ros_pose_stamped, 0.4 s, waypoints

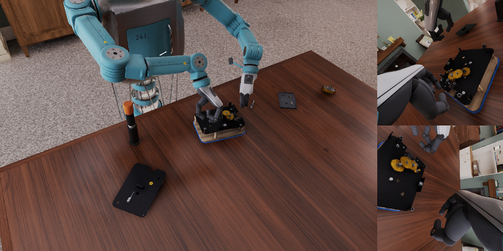R 544 9 906, 19 -48 -86, 78 60 -16, 7, tips 18 31 107, 18 62 108, 7 44 74. L 498 231 853, 4 -7 -100, -77 63 -7, 5, tips 18 -32 107, 18 -61 108, 6 -43 74. Base. Camera 1174 -472 1698, -59 38 -72, 54 84 0
right_pose: {position: {x: 0.5442, y: 0.0086, z: 0.9061}, orientation: {x: 0.408, y: 0.874, z: -0.183, w: 0.191}}
right_gripper: {position: 0.0068}
right_thumb: {thumb_x: 0.0176, thumb_y: 0.0312, thumb_z: 0.1067}
right_index: {index_x: 0.0180, index_y: 0.0624, index_z: 0.1081}
right_middle: {middle_x: 0.0065, middle_y: 0.0435, middle_z: 0.0743}
left_pose: {position: {x: 0.4980, y: 0.2306, z: 0.8528}, orientation: {x: -0.427, y: 0.904, z: -0.038, w: 0.002}}
left_gripper: {position: 0.0048}
left_thumb: {thumb_x: 0.0177, thumb_y: -0.0324, thumb_z: 0.1065}
left_index: {index_x: 0.0181, index_y: -0.0613, index_z: 0.1077}
left_middle: {middle_x: 0.0063, middle_y: -0.0431, middle_z: 0.0743}
base: {forward: 0.0000, left: 0.0000, turn_left: 0.000}

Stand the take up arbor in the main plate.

right_pose: {position: {x: 0.5441, y: 0.0086, z: 0.9062}, orientation: {x: 0.408, y: 0.874, z: -0.183, w: 0.192}}
right_gripper: {position: 0.0071}
right_index: {index_x: 0.0180, index_y: 0.0624, index_z: 0.1080}
right_middle: {middle_x: 0.0065, middle_y: 0.0436, middle_z: 0.0745}
left_pose: {position: {x: 0.4802, y: 0.2789, z: 0.8395}, orientation: {x: -0.630, y: 0.776, z: -0.027, w: 0.002}}
left_gripper: {position: 0.0051}
left_thumb: {thumb_x: 0.0178, thumb_y: -0.0327, thumb_z: 0.1067}
left_index: {index_x: 0.0184, index_y: -0.0613, index_z: 0.1082}
left_middle: {middle_x: 0.0062, middle_y: -0.0433, middle_z: 0.0736}
